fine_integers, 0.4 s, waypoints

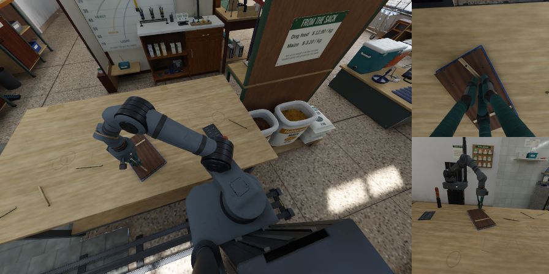R 423 430 69, 0 0 -100, -65 76 0, 12. Base. Camera 8 148 804, 54 -16 -83, -29 -96 0
42302,42955,6874,-10856,29448,23,1211,0,0,0

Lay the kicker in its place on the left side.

40829,40975,7250,-779,31422,-17,878,-1,9,-1
